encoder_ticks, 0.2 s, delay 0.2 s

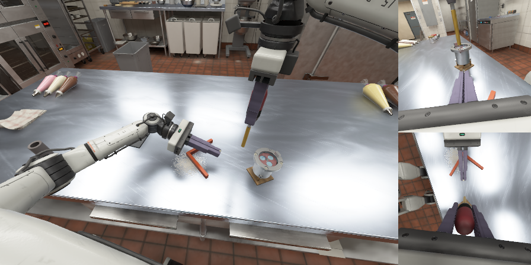R joints 106 8 -85 70 -77 102 -16, 492 -11 259, 0 0 -100, 98 -17 0, 36. L joints 39 40 -48 79 -52 65 -87, 488 69 71, -1 -96 -28, -100 1 0, 2. Torso joints 298. Base. Head 18 45. Camera 148 25 510, 67 22 -71, 31 -95 0
3258,2143,1076,2849,1176,3206,1866,36,2486,2507,1503,2945,1452,2787,1059,2,298,0,0,2048,2253,2560

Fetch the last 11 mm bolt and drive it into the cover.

3259,2143,1077,2849,1176,3207,1866,26,2472,2428,1494,2924,1446,2739,1040,0,299,0,0,2048,2253,2560
